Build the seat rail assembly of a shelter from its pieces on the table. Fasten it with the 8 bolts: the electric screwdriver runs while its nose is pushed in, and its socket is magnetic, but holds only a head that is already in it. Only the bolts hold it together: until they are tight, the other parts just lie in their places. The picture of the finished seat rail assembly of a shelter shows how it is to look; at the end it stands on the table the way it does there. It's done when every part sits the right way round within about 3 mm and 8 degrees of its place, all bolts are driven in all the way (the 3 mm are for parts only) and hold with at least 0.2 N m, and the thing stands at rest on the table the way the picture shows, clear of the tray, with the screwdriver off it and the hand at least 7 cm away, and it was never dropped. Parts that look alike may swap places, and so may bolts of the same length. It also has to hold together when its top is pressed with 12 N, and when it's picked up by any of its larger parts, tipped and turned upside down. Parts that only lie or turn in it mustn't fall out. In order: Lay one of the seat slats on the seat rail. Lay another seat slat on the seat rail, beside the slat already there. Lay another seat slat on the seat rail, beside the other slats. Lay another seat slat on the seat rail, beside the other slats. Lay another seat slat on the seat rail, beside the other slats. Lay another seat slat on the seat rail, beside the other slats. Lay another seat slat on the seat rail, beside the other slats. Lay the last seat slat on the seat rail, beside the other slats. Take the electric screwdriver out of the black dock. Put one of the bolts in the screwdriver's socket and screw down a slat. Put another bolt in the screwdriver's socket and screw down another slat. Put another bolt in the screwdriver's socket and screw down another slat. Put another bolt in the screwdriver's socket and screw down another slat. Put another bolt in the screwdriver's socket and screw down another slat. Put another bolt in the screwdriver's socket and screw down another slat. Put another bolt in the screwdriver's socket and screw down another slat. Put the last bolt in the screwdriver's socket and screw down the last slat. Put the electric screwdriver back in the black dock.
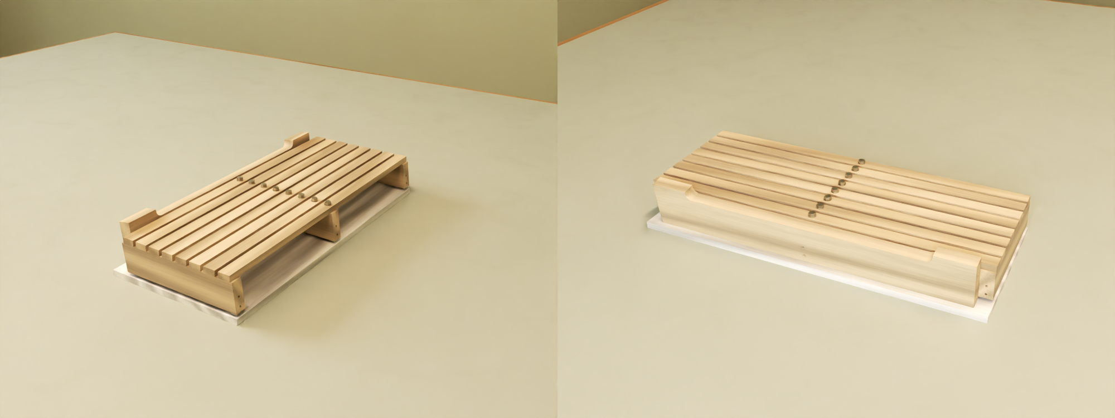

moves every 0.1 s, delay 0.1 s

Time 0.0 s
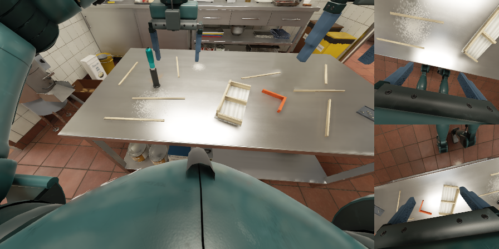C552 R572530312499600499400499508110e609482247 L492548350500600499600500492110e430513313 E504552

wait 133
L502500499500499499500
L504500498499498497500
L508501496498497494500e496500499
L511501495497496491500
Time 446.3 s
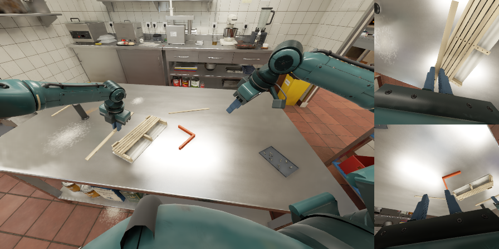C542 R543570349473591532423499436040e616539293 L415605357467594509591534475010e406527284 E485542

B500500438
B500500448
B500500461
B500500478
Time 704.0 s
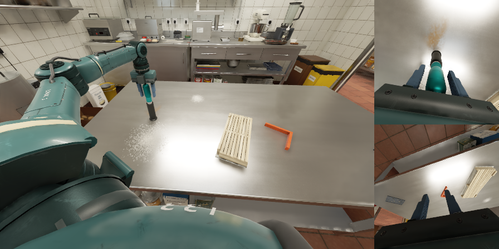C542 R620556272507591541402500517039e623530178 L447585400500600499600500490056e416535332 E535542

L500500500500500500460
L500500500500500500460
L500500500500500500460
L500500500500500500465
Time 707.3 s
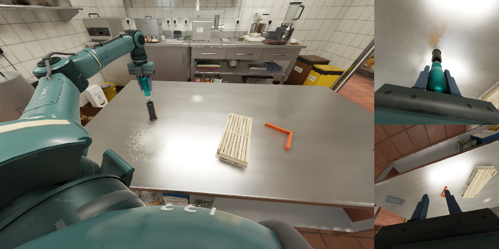C542 R620556272507591541402500517039e623530178 L447574400500600499600500490035e417533332 E535542

L501459500e509483502
L503459500500501500500
L507463499500502500500
L516470496500504500500
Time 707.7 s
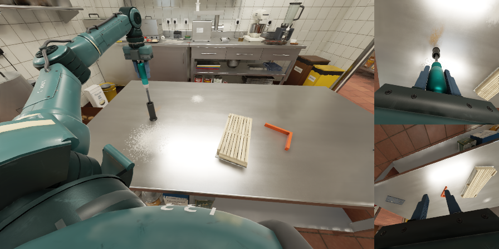C542 R620556272507591541402500517039e623530178 L448558400500600499599500490035e421527333 E535542

L526478492500506500500
L537487488500508500500
L545493487500510500500
L548496487500510500500e517494505
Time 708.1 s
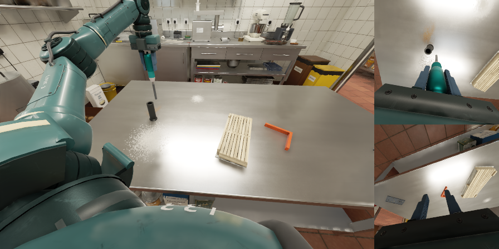C542 R620556272507591541402500517039e623530178 L460550396500600499598500480035e426523335 E535542

L548497487499511500500
L548497486500511500500
L549497486500511500500
L550497486500511499500
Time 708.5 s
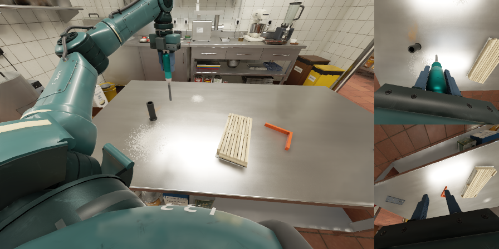C542 R620556272507591541402500517039e623530178 L481549390500600499593500464035e434521337 E535542

L550498486500511499500e529493504
L549498487500510500500
L548498487500510500500
L549497486500511500500
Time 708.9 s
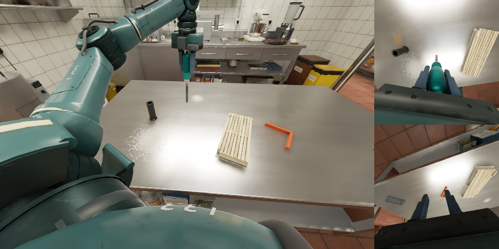C542 R620555272507591541402500517039e623530178 L499548385500600499588500452035e446518339 E535542

L549497485500511500500
L550496485500511500500e539493496
L551497485500511500500
L550497486500511499500
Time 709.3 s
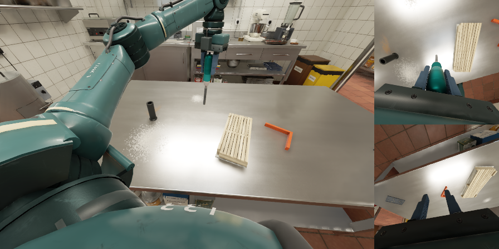C542 R620556272507591541402500517039e623530178 L523547379499600499578500437035e463517339 E535542

L548498487500511499500
L542498489501509500500
L534498490501507500500
L523497493500505500500
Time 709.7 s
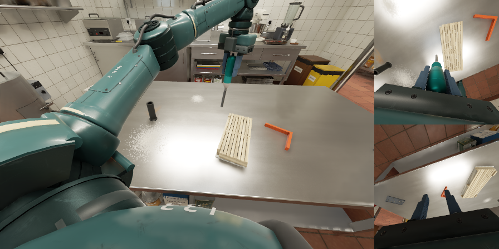C542 R620556272507591541402500517039e623530178 L542547373499600499568500426035e482516334 E535542

L513498496500504500500
L505499498
L501499499
hold
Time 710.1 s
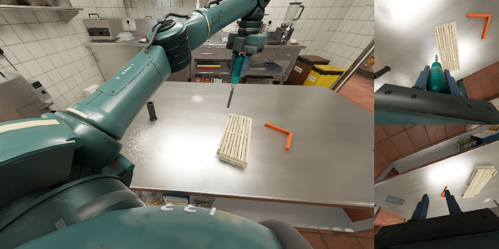C542 R620556272507591541402500517039e623530178 L547546372499600499564500423035e490515330 E535542

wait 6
B500499501
B502495505
L500499500 B504489510
B507484515
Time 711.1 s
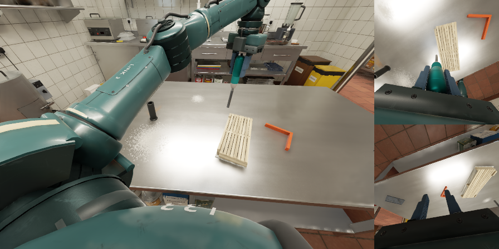C542 R620556272507591541402500517039e622530178 L547546372500600499564500423035e490515330 E535542

B508479520
B510474525
B512470529
B513467531
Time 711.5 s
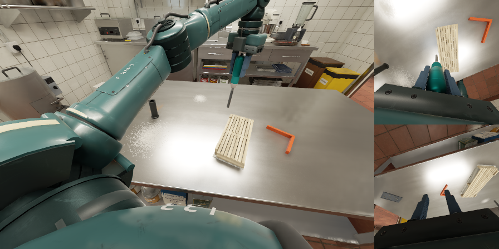C542 R620556272507591541402500517039e621530177 L547546372500600499564500423035e490515330 E535542

B514465533
B515464534
B515464535
B514464535
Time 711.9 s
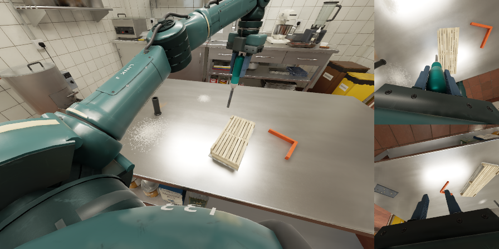C542 R620556272507591541402500517039e620530177 L547546372500600499564500423035e489515331 E535542

B514466534
B513468531
B512471528
B510474525
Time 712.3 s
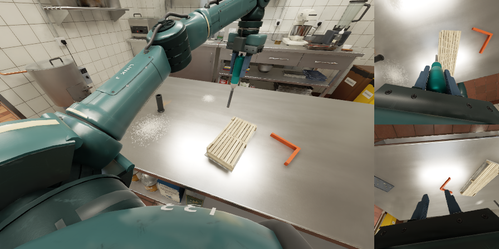C542 R620556272507591541402500517039e621530177 L547546372500600499564500423035e489515330 E535542

B508479520
B506483515
B504489511
B502495506
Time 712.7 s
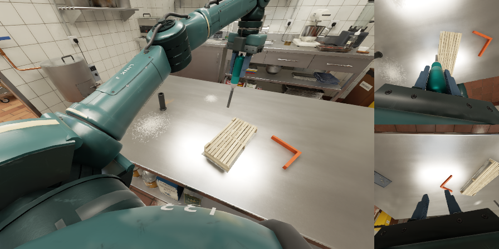C542 R620556272507591541402500517039e622530178 L547546372499600499564500423035e490515330 E535542

B501497503
B500494504
B501489509
B501484514
